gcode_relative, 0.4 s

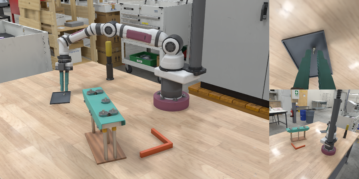R 308 -465 34, 20 16 -97, -60 80 1, 12. Camera 1021 874 600, -62 -69 -36, -74 67 -2

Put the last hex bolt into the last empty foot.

G91 G1 X0.1 Y-0.4 Z-6.8
